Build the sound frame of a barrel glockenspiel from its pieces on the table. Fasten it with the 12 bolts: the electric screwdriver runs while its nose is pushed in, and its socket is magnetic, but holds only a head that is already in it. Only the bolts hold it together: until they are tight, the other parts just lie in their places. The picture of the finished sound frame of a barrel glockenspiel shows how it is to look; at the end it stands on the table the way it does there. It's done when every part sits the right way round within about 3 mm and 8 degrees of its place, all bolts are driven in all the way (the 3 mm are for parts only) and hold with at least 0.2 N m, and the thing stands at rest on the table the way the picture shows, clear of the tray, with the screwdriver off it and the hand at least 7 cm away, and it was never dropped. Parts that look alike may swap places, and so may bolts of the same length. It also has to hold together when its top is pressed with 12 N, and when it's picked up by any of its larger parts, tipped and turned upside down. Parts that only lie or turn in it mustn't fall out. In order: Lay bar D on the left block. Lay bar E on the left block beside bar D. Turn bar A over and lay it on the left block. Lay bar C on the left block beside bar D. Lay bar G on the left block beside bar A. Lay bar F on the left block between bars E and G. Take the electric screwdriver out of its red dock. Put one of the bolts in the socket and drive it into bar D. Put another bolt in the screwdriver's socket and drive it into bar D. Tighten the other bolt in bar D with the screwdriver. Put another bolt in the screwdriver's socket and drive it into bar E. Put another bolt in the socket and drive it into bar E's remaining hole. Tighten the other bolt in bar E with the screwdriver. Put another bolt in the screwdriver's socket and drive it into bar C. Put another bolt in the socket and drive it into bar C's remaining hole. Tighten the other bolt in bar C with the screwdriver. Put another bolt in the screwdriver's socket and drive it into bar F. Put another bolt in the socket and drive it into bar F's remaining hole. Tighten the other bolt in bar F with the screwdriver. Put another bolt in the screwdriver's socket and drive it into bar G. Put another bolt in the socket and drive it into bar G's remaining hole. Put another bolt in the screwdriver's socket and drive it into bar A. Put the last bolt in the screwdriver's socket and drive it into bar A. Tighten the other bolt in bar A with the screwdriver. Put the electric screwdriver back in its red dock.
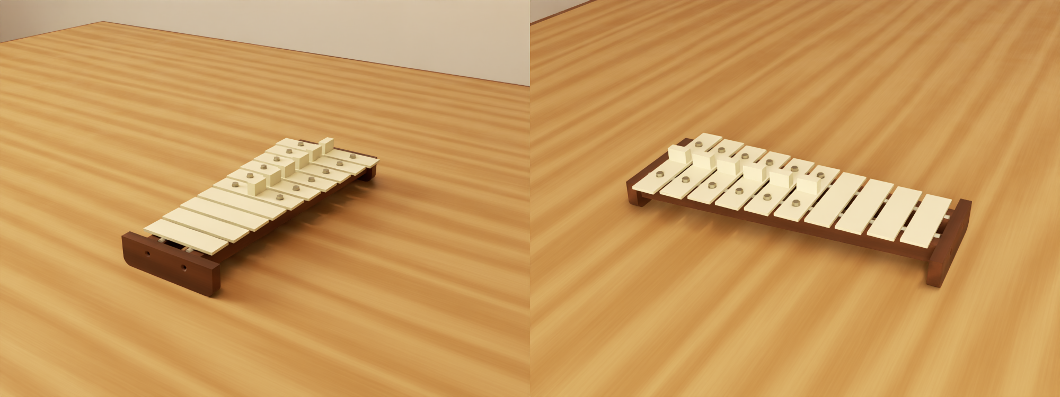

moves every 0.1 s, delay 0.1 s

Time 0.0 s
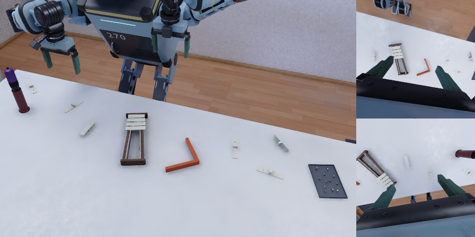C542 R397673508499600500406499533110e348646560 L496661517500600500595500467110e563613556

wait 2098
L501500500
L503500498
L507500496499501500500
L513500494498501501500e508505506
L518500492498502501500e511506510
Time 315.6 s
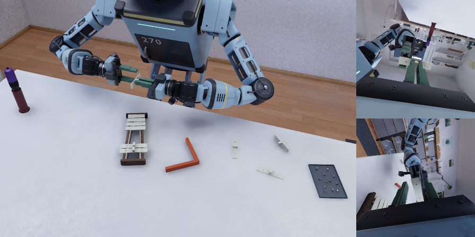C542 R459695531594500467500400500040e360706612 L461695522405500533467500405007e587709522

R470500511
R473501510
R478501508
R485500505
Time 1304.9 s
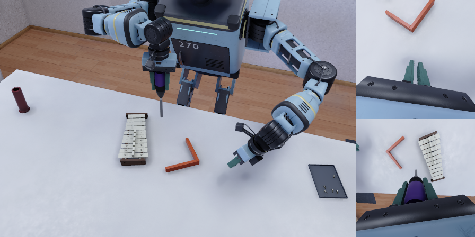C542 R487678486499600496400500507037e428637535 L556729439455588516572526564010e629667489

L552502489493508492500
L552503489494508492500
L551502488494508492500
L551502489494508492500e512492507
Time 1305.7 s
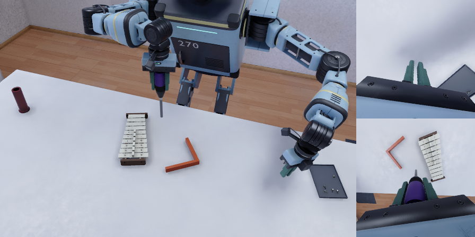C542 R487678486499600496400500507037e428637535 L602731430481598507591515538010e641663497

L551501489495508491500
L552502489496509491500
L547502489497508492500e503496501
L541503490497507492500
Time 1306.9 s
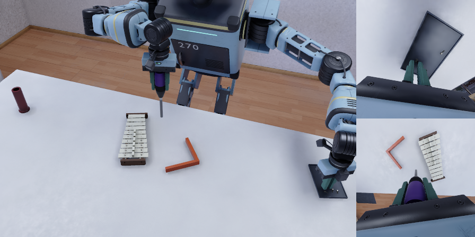C542 R487678486499600496400500507037e428638535 L633739424500600500598500521010e643665498

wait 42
L500500501
L500502504
L499505506
L500507504
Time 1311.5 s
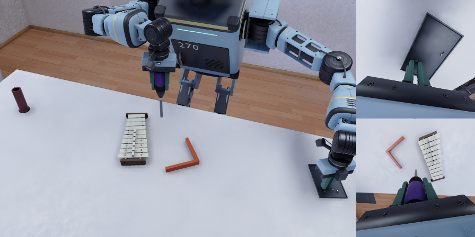C542 R487678486499600496400500507037e428638535 L632740425500600500598500521010e644665499

L500507502
hold
hold
L500500500500500500490
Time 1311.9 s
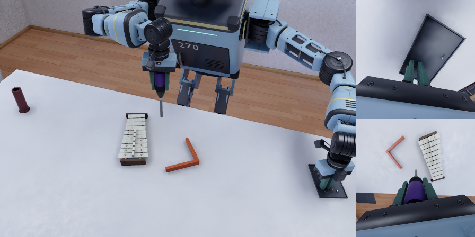C542 R487678486499600496400500507037e428638535 L632741426500600500598500521010e644666499

hold
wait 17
L500500501
L498498503
L497497505
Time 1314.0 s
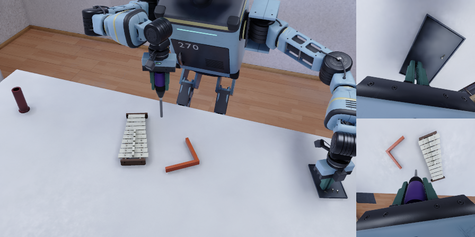C542 R487678486499600496400500507037e428638535 L632741426500600500598500521006e644665500

L497499506
L498502505
L499503503
L500501501500501500515
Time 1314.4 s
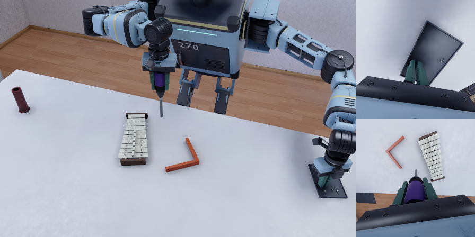C542 R487678486499600496400500507037e428638535 L631741428500600500598500521006e646665501

L500500500500501500508
hold
hold
hold
L500497500
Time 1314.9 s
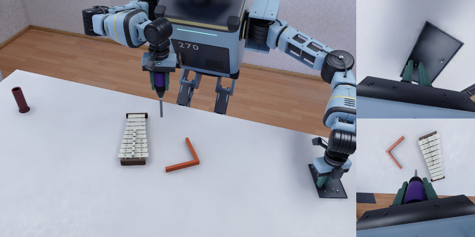C542 R487678486499600496400500507037e428638535 L631741428500600500598500520014e646665501

L501494500
L501493497
L501494494
L501497494
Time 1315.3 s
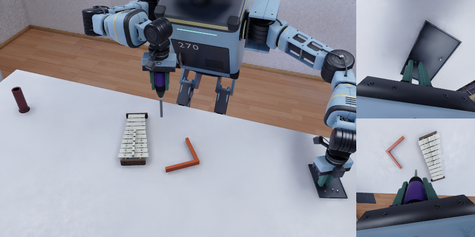C542 R487678486499600496400500507037e428638535 L631739427500600500598500520014e645665500

L501499495
hold
hold
hold
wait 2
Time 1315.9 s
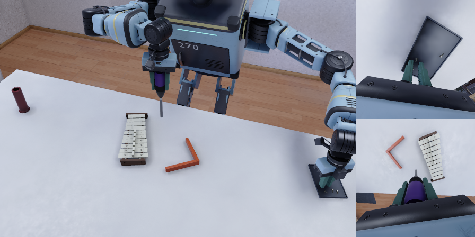C542 R487678486499600496400500507037e428638535 L632739426500600500598500520014e644665499

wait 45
L500500500500500500494
L500503500500499500500
L500506500
L500507500
L500506501
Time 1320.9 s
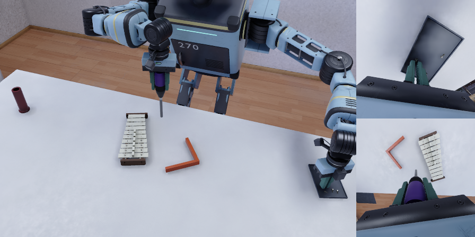C542 R487678486499600496400500507037e428638535 L632740426500600500598500521006e644666499

L500504501
L500501500
L500500500500500500494
hold
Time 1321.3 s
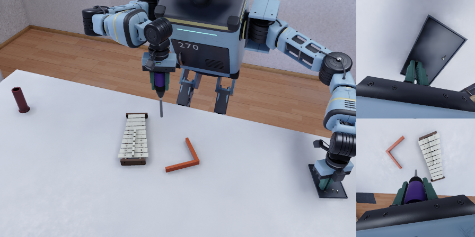C542 R487678486499600496400500507037e428638535 L632742426500600500598500521006e644666499

hold
hold
hold
hold
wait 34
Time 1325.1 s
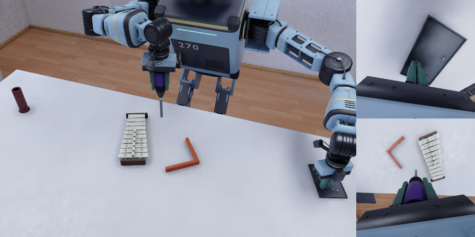C542 R487678486499600496400500507037e428638535 L632742426500600500598500521002e644666499

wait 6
L500498500
L500493500
L499485500500499501500
L496479502
L487479506502497503500
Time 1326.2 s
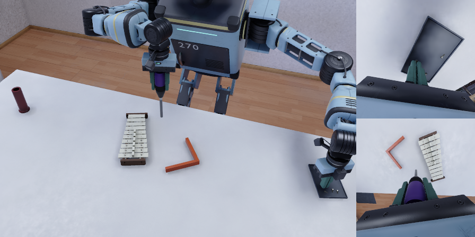C542 R487678486499600496400500507037e428638535 L631737426499600500598501521002e645664500

L472484513503494507500
L460492518505492511500e505495504
L454496520506491512500
L452496521506491513500
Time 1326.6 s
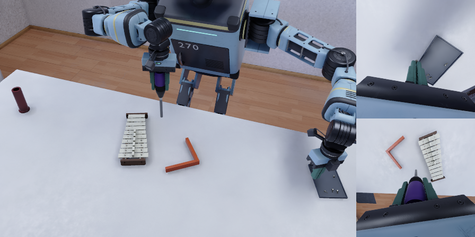C542 R487679486499600496400500507037e428638535 L618731432487599505595511531002e647662502

L451497522507491513500
L451498522508490513500
L450498521508490512500
L452498521508491512500e498502499
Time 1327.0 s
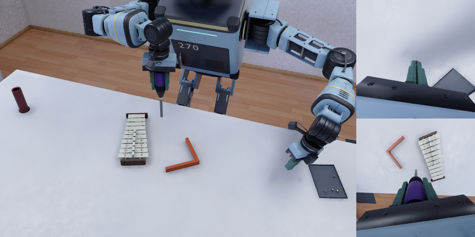C542 R487678486499600496400500507037e428638535 L596730441468594511586524546002e648664502

L451498522509491512500
L452498522509491512500
L453499522509492512500
L453497521510492512500e494505495
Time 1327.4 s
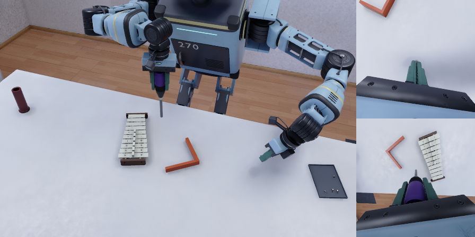C542 R487679486499600496400500507037e428638535 L574729450450585517573531561002e646666501

L452497521511492511500
L453496520510492511500
L453496521510493511500
L453495521511493511500
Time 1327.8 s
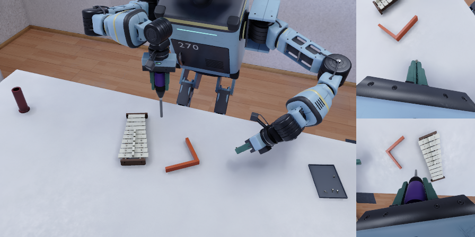C542 R487678486499600496400500507037e428638535 L553728459434572523560532574002e642670498

L453495521512494511500e487510492
L453495521512494511500
L453495520512494510500
L454495521512495510500
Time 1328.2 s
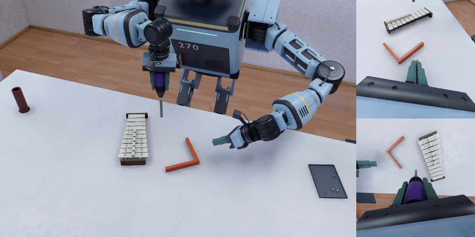C542 R487678486499600496400500507037e428638535 L532726468421555527547526584002e635676494

R500499500 L454495520512495511500
L454496520513495510500e478520494
L454495521513496510500
L456495520512497510500e475531501
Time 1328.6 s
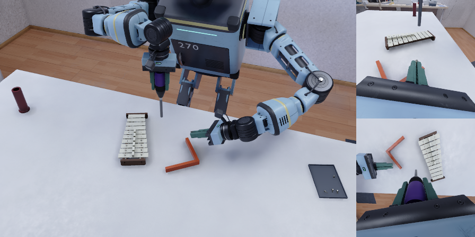C542 R487678486499600496400500507037e428638535 L511723477412537530538515591002e625685492

L458495519512497509500e474537506
L463496517512497508500
L469497515510498507500e478529508
L477497510507499505500
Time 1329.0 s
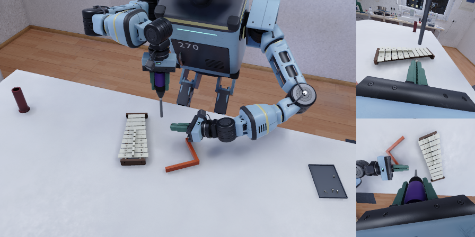C542 R487679486499600496400500507037e428638535 L493722484407519532533503594002e614699494

L485498507504499504500
L491499503502499502500
L496500502501500501500
hold
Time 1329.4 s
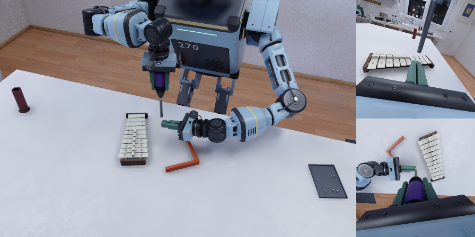C542 R487678486499600496400500507037e428638535 L487721487406513532532499595002e610703495

L501500500
hold
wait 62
R500503500
R500507500
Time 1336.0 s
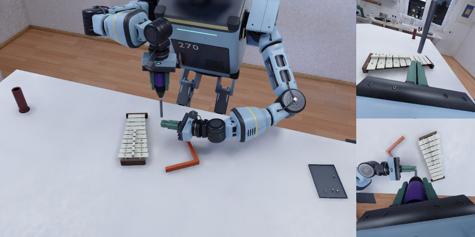C542 R487679486499600495400500507037e427638535 L487721487406512532532499595002e610703495

R500510500
R500510500
R500508500 L500499500
R500506500
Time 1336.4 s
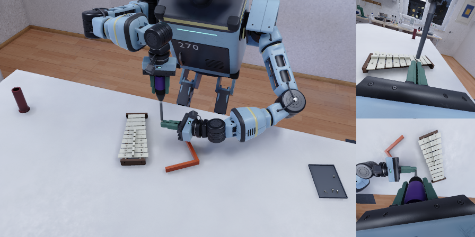C542 R487683486499600496400500507037e427641535 L487721487406512532532499595002e610703495

R500505500
R501506500
R501507500
R500507500
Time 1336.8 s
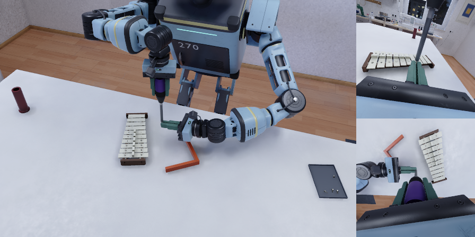C542 R487685486499600496400500507037e427642534 L487721487406513532532499595002e610703495

R500506500
hold
R500500500
R500497500
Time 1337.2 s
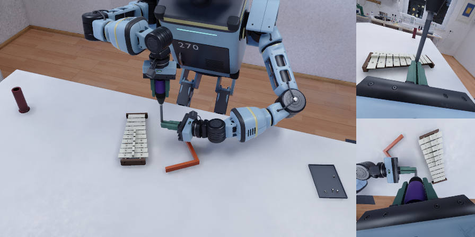C542 R487686486499600496400499507037e427642535 L487721487406513532532499595002e610703495

R500498500
hold
hold
hold
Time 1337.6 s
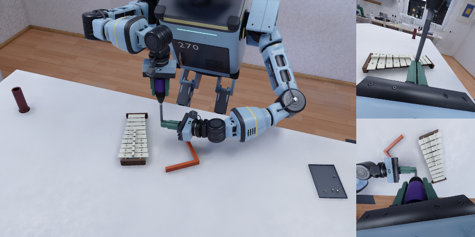C542 R487684486499600496400500507037e427641535 L487721487406513532532499595001e610703495

hold
hold
hold
hold
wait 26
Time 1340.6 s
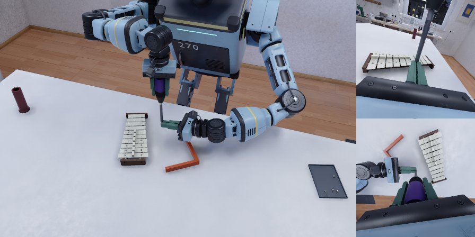C542 R487685486499600496400500507037e427641535 L487721487406513532532499595001e610703495

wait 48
L500499501500500500516
hold
L500499500
R501500501500500500500
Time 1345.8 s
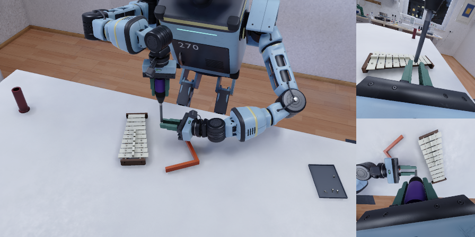C542 R487685486499600496400500507037e427642535 L487720487406513532532499595017e610703495

hold
L505502499
R499498500 L508502496
R495497502 L502502491499500498500
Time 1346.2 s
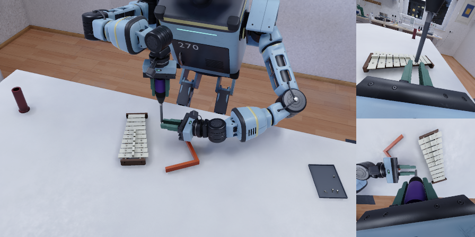C542 R487685486499600496400499507037e427642535 L488721486406513532532499595017e612703495

R490497503 L492502485499500496500
R483499500 L479503479498500494500
R476501496 L470503473497500492500
R469503491 L466504470496500490500
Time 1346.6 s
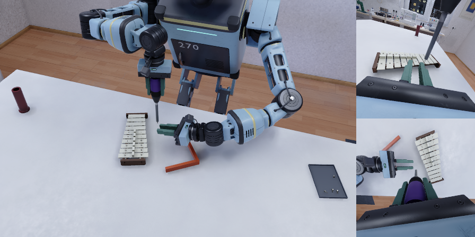C542 R480685486499600496400500507037e422642537 L481722477408522532532499595017e601698490

R463506487 L465504469496500490483
R458507485 L466504470497500491500
R457507485 L468504472497500491500
R462507486 L473504476497499492500
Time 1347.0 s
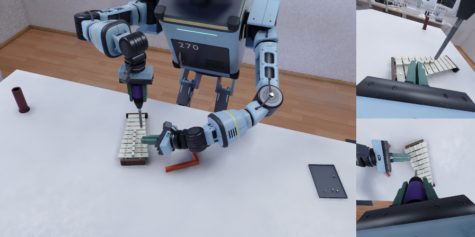C542 R463688479499600496400500507037e416646542 L466724464412536531533499594000e579691486

R470509489 L480504482497499494500
R481512493 L489508489498499496500
R491514497e496504503 L494511494
R498512499 L498512498e490501504
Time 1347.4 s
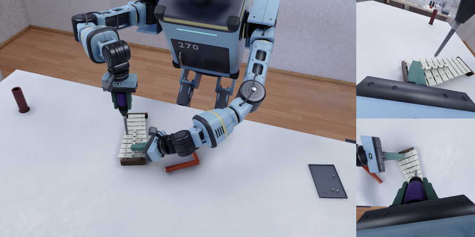C542 R453694476499600496400500507037e414648543 L460727458414542529532499595000e568689487

R500508500 L500509499500500500500
R501503500 L499506500
R500505501 L500510501
R500501499 L501506500
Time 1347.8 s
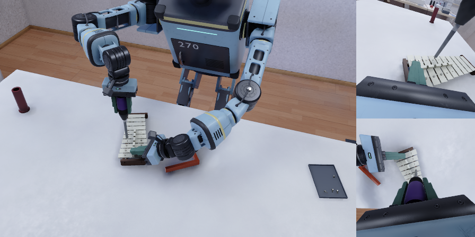C542 R453697476499600496400499507037e414648544 L459730458414541529532500595000e565689489

R500502499
hold
hold
hold
hold
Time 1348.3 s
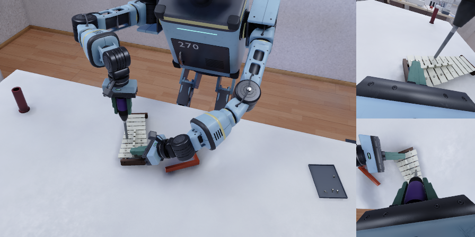C542 R453698476499600496400499507037e414649543 L460730458414541529532500595000e565689489

R500499500
hold
hold
hold
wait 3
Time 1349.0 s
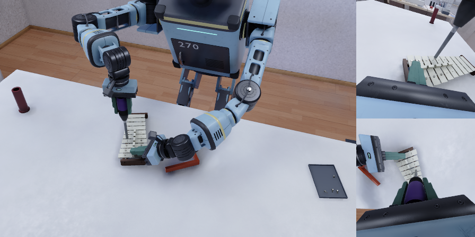C542 R453698476499600496400499507037e414649544 L460730458414541529532500595000e565689489

hold
hold
hold
hold
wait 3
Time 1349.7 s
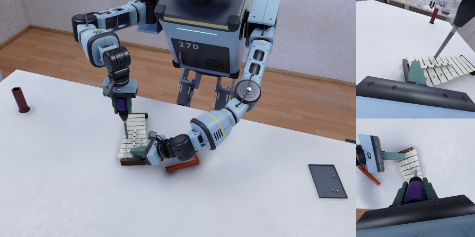C542 R453698476499600496400499507037e414649544 L460730458414541529532500595000e565689489

hold
hold
hold
hold
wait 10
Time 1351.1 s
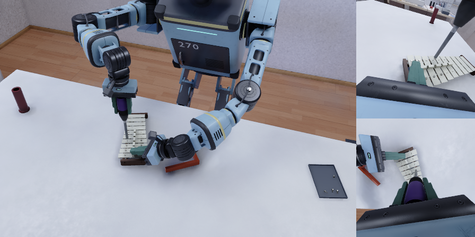C542 R453698476499600496400499507037e414649544 L460730458414541529532500595000e565689489

hold
hold
hold
hold
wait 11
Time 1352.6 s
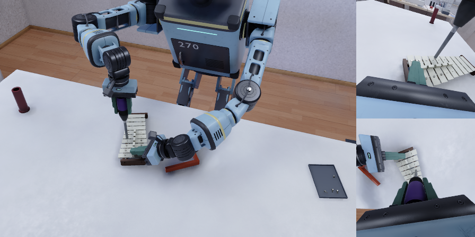C542 R453698476499600496400499507037e414649544 L460730458414541529532500595000e565689489

hold
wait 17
R500501499
R500503499
hold
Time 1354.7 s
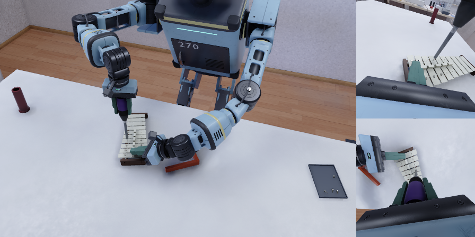C542 R453698476499600496400499507037e414649543 L460730458414541529532500595000e565689489

hold
hold
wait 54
R499500499
R499502499
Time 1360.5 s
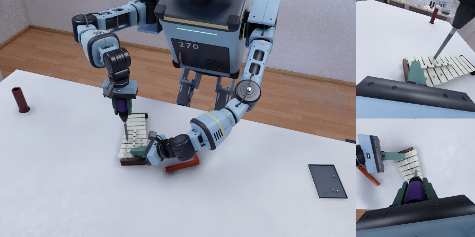C542 R453699476499600496400499507037e414649543 L460730458414541529532500595000e565689489

R500502499
R500502499
hold
hold
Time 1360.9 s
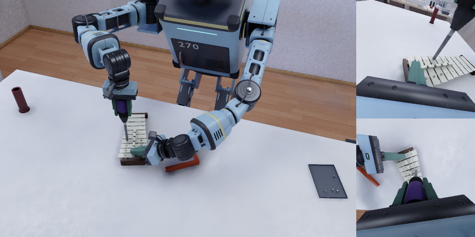C542 R453700475499600496400499507037e414650543 L460730458414541529532500595000e565689489

hold
hold
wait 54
R500501500
R500502500
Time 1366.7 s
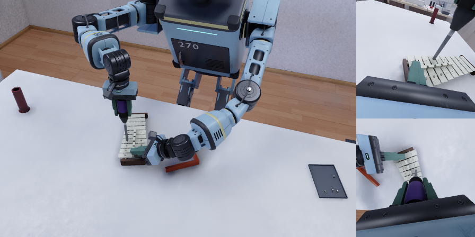C542 R453700475499600496400499507037e414650543 L460730458414541529532500595000e565689489

hold
hold
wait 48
R500502499
R500503499
